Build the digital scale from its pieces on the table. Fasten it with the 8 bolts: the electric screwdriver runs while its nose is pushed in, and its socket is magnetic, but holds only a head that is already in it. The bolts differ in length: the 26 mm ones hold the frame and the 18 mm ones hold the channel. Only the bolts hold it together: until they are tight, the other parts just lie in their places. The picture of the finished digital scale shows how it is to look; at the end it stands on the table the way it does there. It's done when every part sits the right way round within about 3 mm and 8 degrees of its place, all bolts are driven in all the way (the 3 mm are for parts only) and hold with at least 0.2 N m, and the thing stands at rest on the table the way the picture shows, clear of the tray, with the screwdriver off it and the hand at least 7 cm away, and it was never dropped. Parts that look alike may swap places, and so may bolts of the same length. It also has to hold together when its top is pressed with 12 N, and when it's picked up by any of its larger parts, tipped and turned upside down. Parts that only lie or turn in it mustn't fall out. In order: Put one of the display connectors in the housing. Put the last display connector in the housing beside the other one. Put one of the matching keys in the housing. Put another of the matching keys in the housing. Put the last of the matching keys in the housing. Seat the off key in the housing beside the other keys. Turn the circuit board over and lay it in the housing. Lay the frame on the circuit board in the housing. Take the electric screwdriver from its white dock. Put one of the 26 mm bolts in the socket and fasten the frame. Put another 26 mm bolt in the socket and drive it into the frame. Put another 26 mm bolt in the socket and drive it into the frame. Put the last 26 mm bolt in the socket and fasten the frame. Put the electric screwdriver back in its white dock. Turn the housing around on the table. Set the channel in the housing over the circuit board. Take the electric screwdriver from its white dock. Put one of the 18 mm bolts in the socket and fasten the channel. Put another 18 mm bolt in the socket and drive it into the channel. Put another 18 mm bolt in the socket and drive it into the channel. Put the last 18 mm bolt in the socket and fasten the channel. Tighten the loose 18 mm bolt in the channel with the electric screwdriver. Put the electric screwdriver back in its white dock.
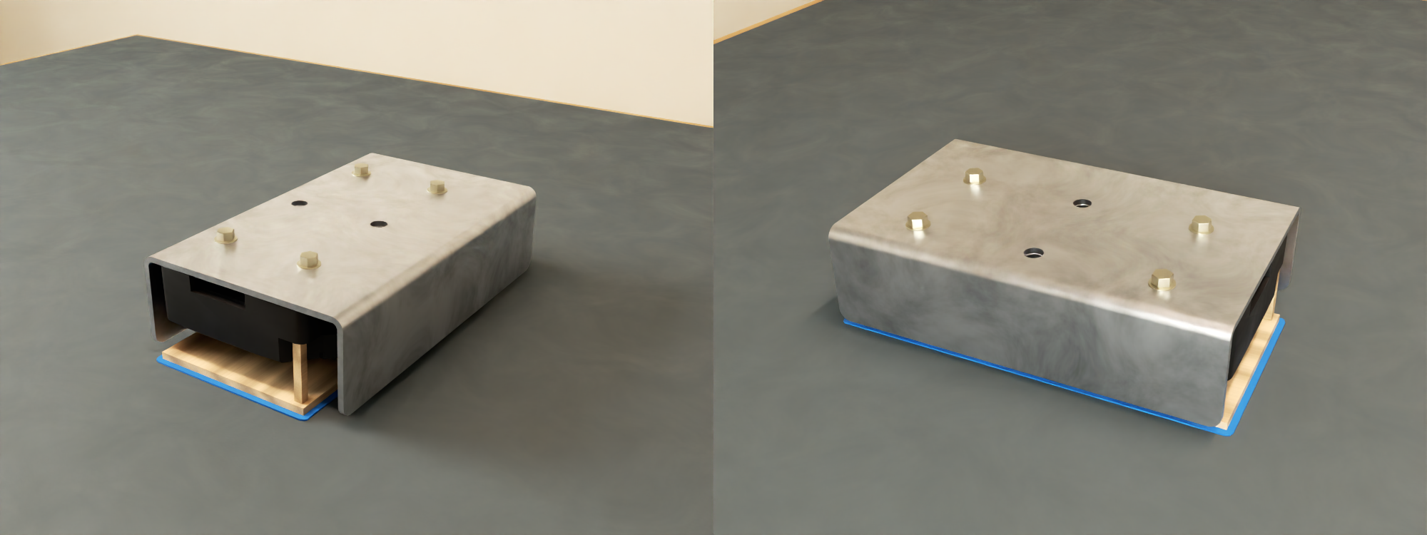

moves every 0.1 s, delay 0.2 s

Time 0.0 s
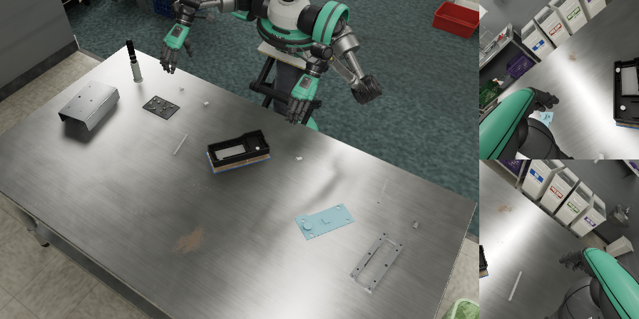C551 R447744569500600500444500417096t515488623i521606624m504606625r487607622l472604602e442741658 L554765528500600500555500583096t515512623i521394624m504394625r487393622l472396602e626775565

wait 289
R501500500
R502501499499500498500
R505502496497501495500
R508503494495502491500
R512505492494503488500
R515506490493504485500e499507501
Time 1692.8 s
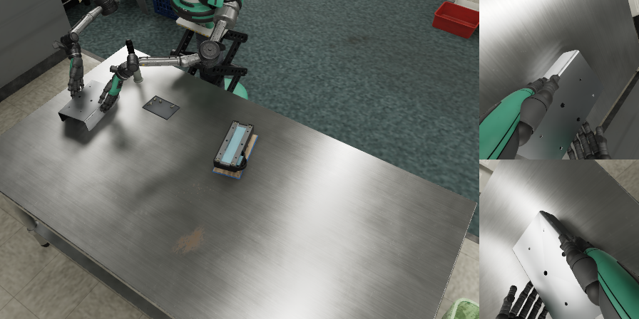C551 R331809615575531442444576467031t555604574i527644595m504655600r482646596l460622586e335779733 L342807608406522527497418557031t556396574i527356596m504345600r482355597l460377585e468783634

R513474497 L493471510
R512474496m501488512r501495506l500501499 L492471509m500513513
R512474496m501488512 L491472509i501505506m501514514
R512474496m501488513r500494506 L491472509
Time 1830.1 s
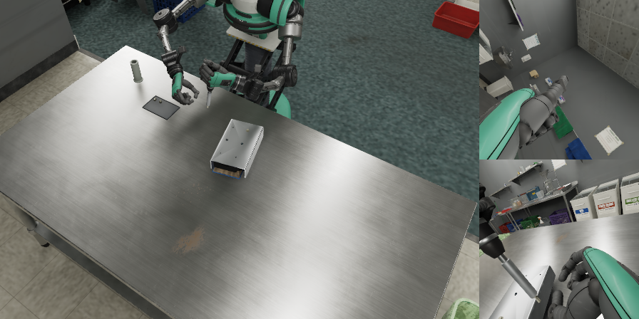C551 R458790564572556458455491411006t517532606i518562607m506543574r490539564l478539559e416777688 L469740561429467562561517578000t567405580i521457577m505459575r488462572l473461572e553800616

R502500488500509513500r500501501 L501514459497479494500
R501500487500510513500 L501514459496479494500
R502500488501510511500 L502515459497480494500
R503501490501510508500e512495488 L501517462497481495500
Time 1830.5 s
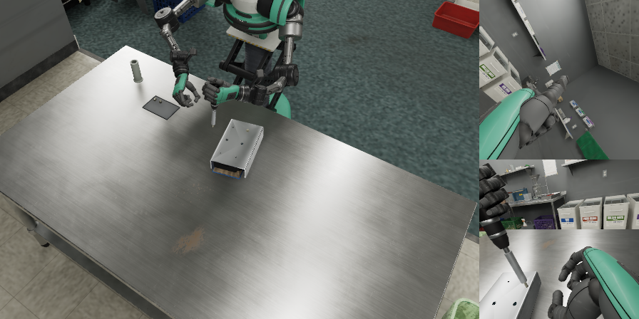C551 R457791559554568450447481417006t517532606i518562607m506543574r490540566l478539559e420774683 L469747542411476540536517592000t567405580i521457577m505459575r488462572l473461572e553797615

R503501493500510505500 L500519470498484496500
R502502496500508503500 L500518484499491497500
R502501498500505502500 L500515495
L499507500
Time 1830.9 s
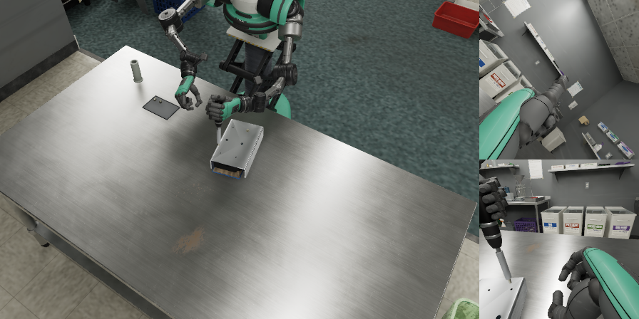C551 R458792554539573444438476426006t517532606i518562607m506543574r490540566l478539559e424773679 L470755526403483518514519597000t567405580i521457577m505459575r488462572l473461572e551797614

L499501501500499499500
hold
hold
hold
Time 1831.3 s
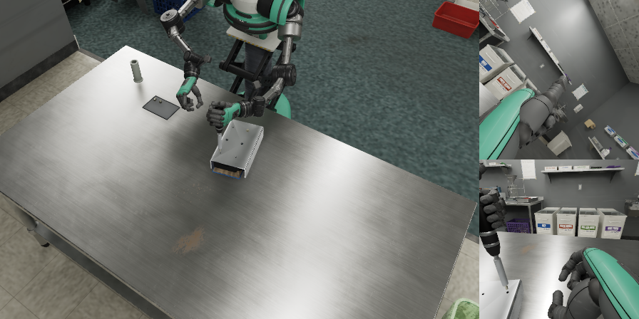C551 R458792554536574443436475427006t517532606i518562607m506543574r490540566l478539559e425773679 L469759525403484516513519597000t567405580i521457577m505459575r488462572l473461572e551798615

hold
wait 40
L500500496502500500500
L500501490505500500500
L499501488506500499500
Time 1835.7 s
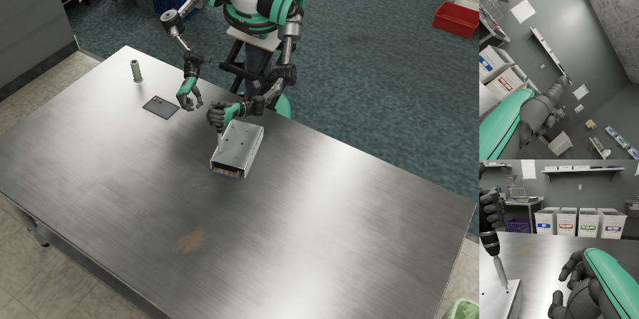C551 R458792554536574443436475427006t517532606i518562607m506543574r490540566l478539559e425773679 L469759525403484516513517598000t567405580i521457577m505459575r488462572l473461572e551797615

L499502488506500499500
L500503492505500499500
L500505496503500499500
L500504499
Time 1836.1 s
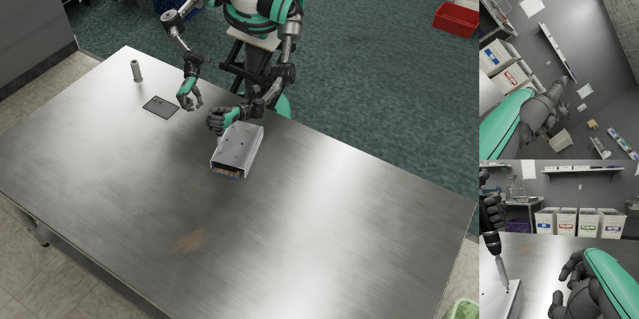C551 R458792554536574443436475427006t517532606i518562607m506543574r490540566l478539559e425773679 L469760520403482515513508599000t567405580i521457577m505459575r488462572l473461572e549793613

L500502500
hold
L500500500
L501501499
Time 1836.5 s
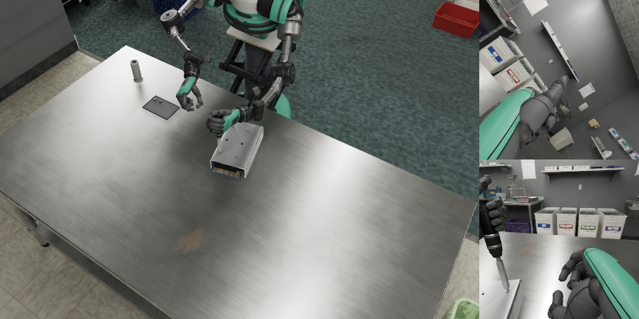C551 R458792554536574443436475427006t517532606i518562607m506543574r490540566l478539559e425773679 L469762519403482514513507599000t567405580i521457577m505459575r488462572l473461572e549793613

L501501498
L501501498
L501499498
hold
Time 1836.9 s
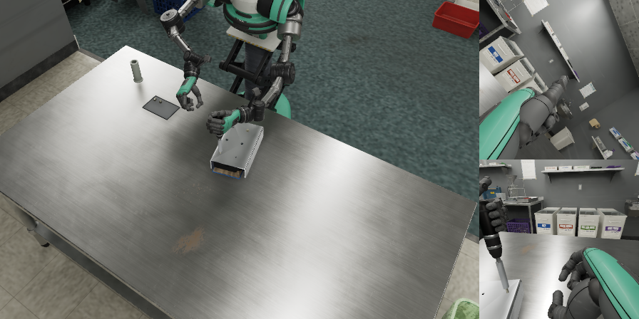C551 R458792554536574443436475427006t517532606i518562607m506543574r490540566l478539559e425773679 L469763518403483514513507599000t567405580i521457577m505459575r488462572l473461572e548793612

L501498499
L500498500
L500499502497500499500
L499500505496500499500
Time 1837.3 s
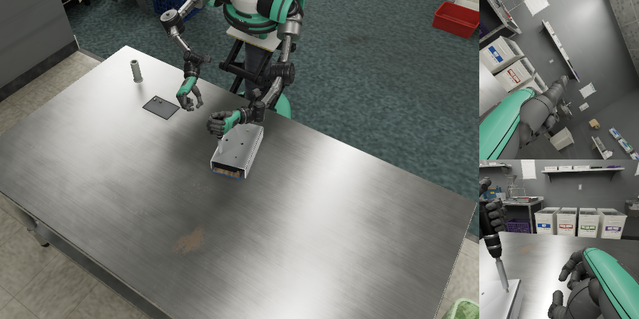C551 R458792554536574443436475427006t517532606i518562607m506543574r490540566l478539559e425773679 L469762518403482514513507599000t567405580i521457577m505459575r488462572l473461572e548792612

L499500507495500499500
L498500510494500498500
L498500513494500498500
L498500514494501499500e506508505
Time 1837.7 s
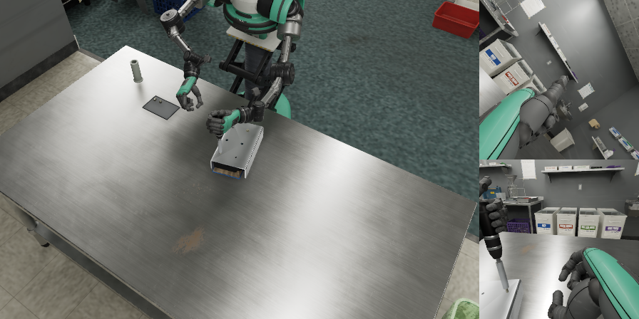C551 R458792554536574443436475427006t517532606i518562607m506543574r490540566l478539559e425773679 L469763520402484515513512598000t567405580i521457577m505459575r488462572l473461572e549795613

L499500513495501499500
L499499508m500500495
hold
hold
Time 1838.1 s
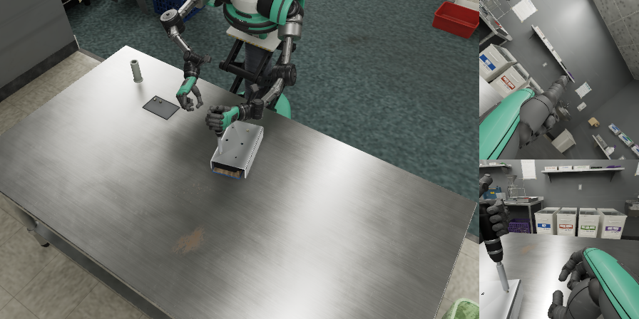C551 R458792554536574443436475427006t517532606i518562607m506543574r490540566l478539559e425773679 L468764525402487516513518597000t567405580i521457576m505459574r488462572l473461572e551798615

Lr500499496
L501499501
hold
hold
hold
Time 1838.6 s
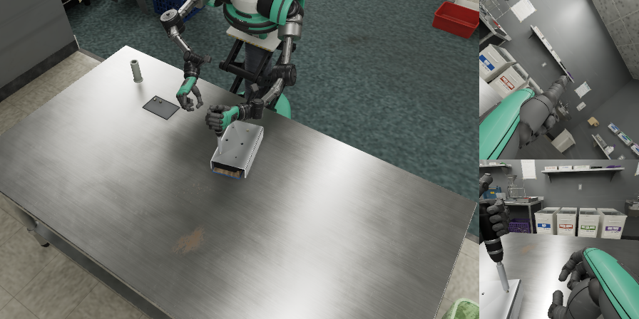C551 R458792554536574443436475427006t517532606i518562607m506543574r490540566l478539559e425773679 L468764525402487516514518597000t567405580i521457576m505460574r488463572l473461572e551798615

Li501501496
hold
hold
Lr500499496
hold
L500498501
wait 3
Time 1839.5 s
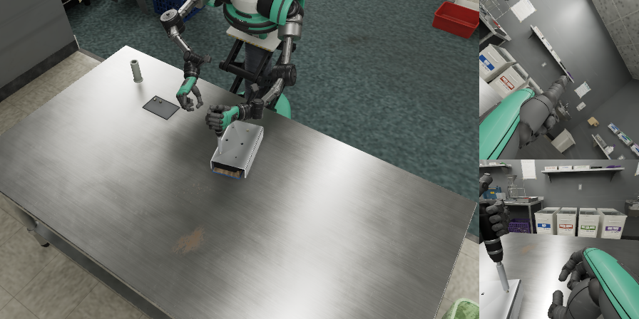C551 R458792554536574443436475427006t517532606i518562607m506543574r490540566l478539559e425773679 L468763525402487516514518597000t567405580i522458576m505460574r488463572l473461572e551798615

hold
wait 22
L500500501
L500503501
L500504501
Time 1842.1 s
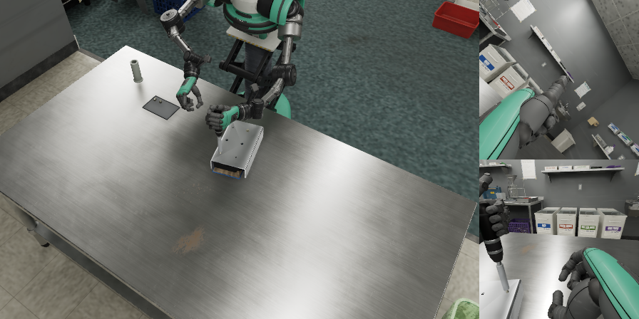C551 R458792554536574443436475427006t517532606i518562607m506543574r490540566l478539559e425773679 L468764525402487516514519597000t567405580i522458576m505460574r488463572l473461572e551798615

L500503501
L500502501
L500503501
L500504501
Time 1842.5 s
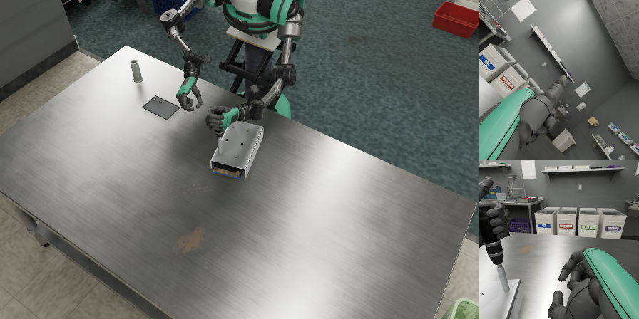C551 R458792554536574443436475427006t517532606i518562607m506543574r490540566l478539559e425773679 L468765525402487516514519597000t567405580i522458576m505460574r488463572l473461572e551799616

L499506500
hold
L500505499
L500506500
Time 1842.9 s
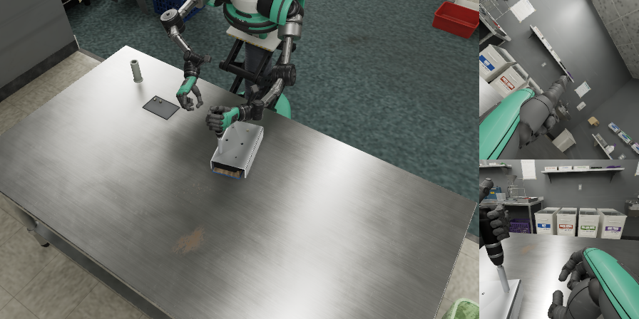C551 R458792554536574443436475427006t517532606i518562607m506543574r490540566l478539559e425773679 L468766526402487516514519597000t567405580i522458576m505460574r488463572l473461572e550799616

hold
hold
L500506499
hold
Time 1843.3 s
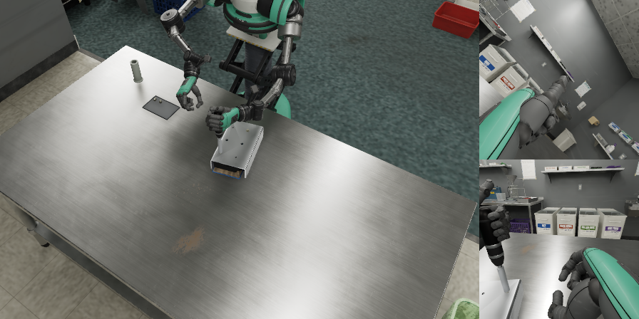C551 R458792554536574443436475427006t517532606i518562607m506543574r490540566l478539559e425773679 L468766526402487516514519597000t567405580i522458576m505460574r488463572l473461572e550799616

L500506499
hold
L500506499
L500506500
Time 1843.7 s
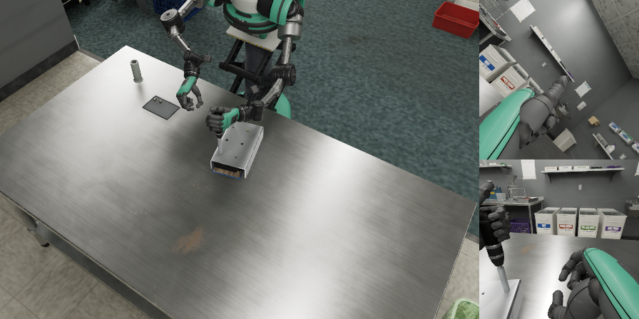C551 R458792554536573443436475427006t517532606i518562607m506543574r490540566l478539559e425773679 L468767526402487516514519597000t567406580i522458576m505460574r488463572l473461572e550799616

L500506500
L500507499
Ll500500497
Lr500499495
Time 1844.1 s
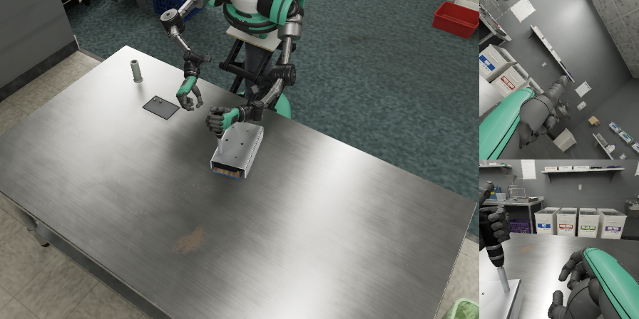C551 R458792554536574443436475427006t517532606i518562607m506543574r490540566l478539559e425773679 L468767526402487516514519597000t567406580i522458576m505460574r488463572l473461572e550799616

hold
hold
L500507500
hold
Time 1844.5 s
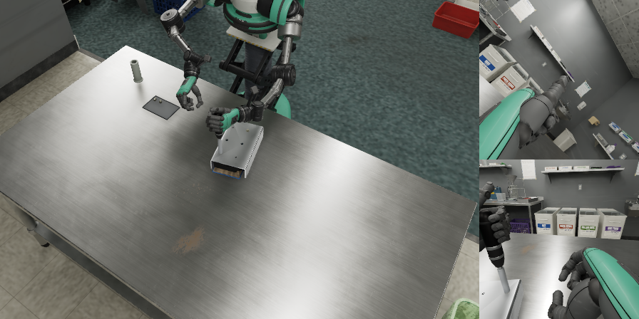C551 R458792554536574443436475427006t517532606i518562607m506543574r490540566l478539559e425773679 L468767526402487516514519597000t567406580i522458576m505460574r489463571l473461571e550799616

hold
hold
L500507499
hold
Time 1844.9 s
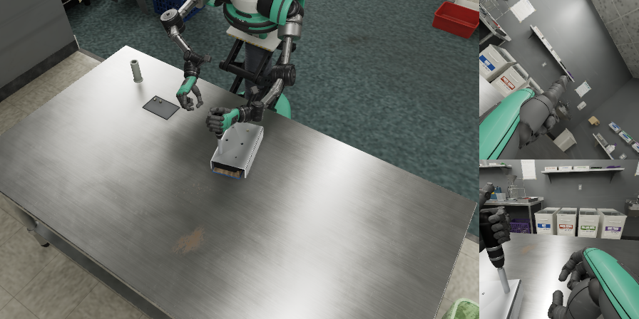C551 R458792554536573443436475427006t517532606i518562607m506543574r490540566l478539559e425773679 L468767526402487516514519597000t567406580i522458576m505460574r489463571l473461571e550799617

hold
hold
L500507499
hold
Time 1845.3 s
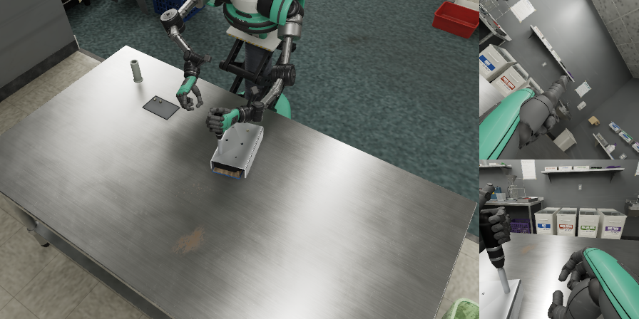C551 R458792554536573443436475427006t517532606i518562607m506543574r490540566l478539559e425773679 L468768526402487516514519597000t567406580i522458576m505460574r489463571l473461571e550799617

hold
hold
Li500500496
hold
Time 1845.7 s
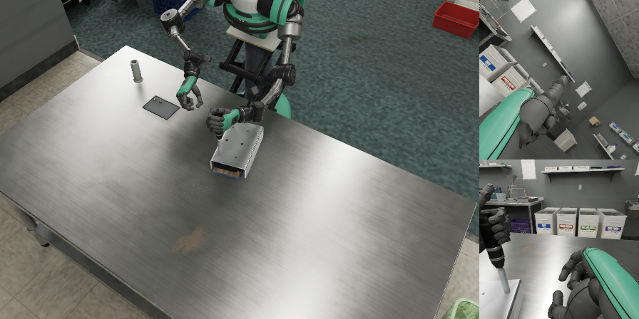C551 R458792554536573443436475427006t517532606i518562607m506543574r490540566l478539559e425773679 L468768526402488516513519597000t567406580i522458575m505460574r489463571l473461572e550799617

Le468506513
Li500500496
L498506500
L499501499
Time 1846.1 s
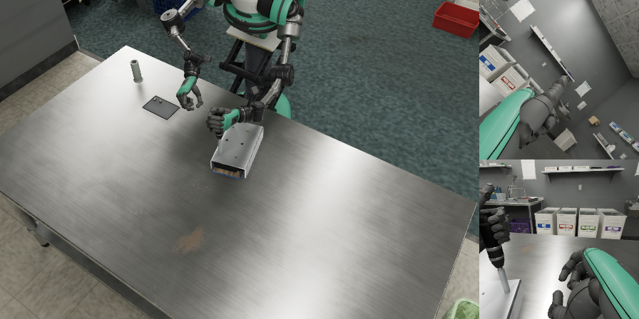C551 R458792554536574443436475427006t517532606i518562607m506543574r490540566l478539559e425773679 L468768526402487516514519597000t567406580i522458575m505460574r489463571l473461571e542801619

L500498499i500500496
R500500499 L500496500
L500493501
L501488501
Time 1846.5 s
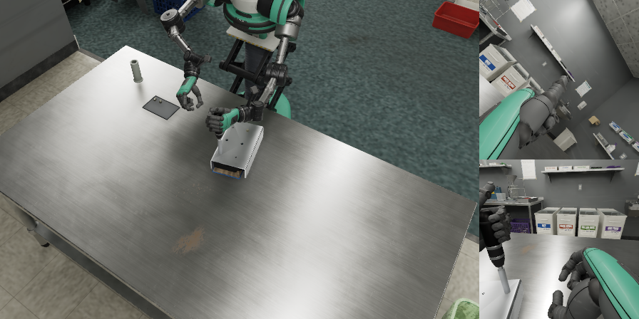C551 R458792554536574443436475427006t517532606i518562607m506543574r490540566l478539559e425773679 L468767526402488516514519597000t567406580i522459575m505460574r489463571l473461571e542800619

L501482501i500500496m500499495
L500481501
L500486500
L500493500
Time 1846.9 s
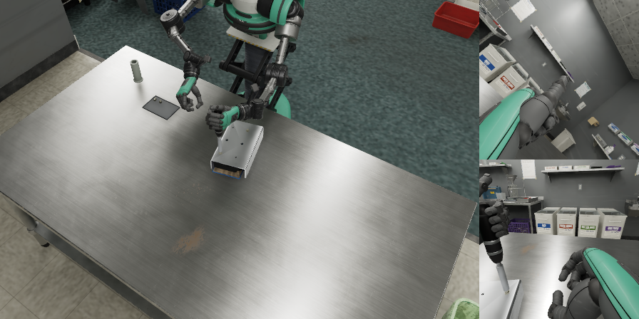C551 R458792554536574443436475427006t517532606i518562607m506543574r490540566l478539559e425773679 L468762526402486516514518597000t567406580i522459575m505460574r489463571l473461571e542799618

hold
hold
hold
hold
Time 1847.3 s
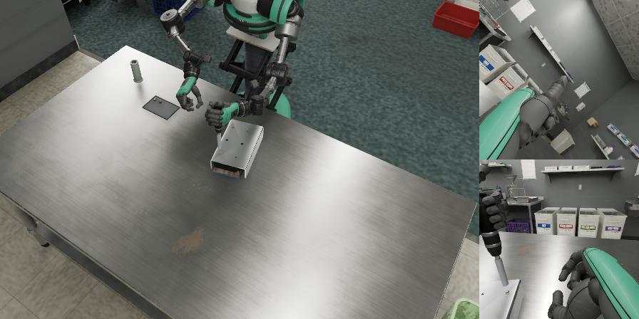C551 R458792554536574443436475427006t517532606i518562607m506543574r490540566l478539559e425773679 L468759526402486516513518597000t567406580i522459575m505460574r489463571l473461571e543798617

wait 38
R497501505501502501500 L500495501
R491503511503504501500 L500488501
R484507520506507501500 L500479503500503501500
R478510530508510502500 L500472506501506502500
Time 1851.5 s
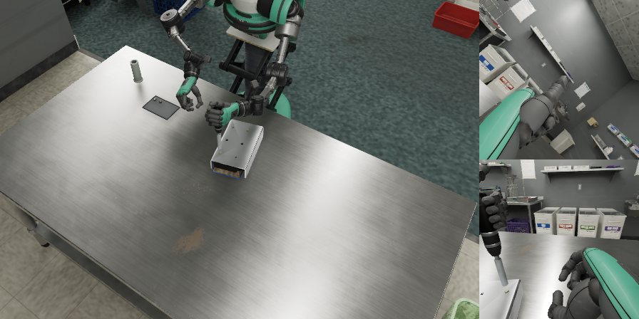C551 R457793555534575443435476428006t517532606i518562607m506543574r490540566l478539559e424773680 L468758525402486516514518597000t567406580i522459575m505460574r489463571l473461571e543798617

R474512535509512503500e481500517 L500467508502508502500
R472513536510513503500 L499464509502509503500
R472513536511513502500 L499463511502511503500
R472514536512513502500e487497515 L499465513502512504500
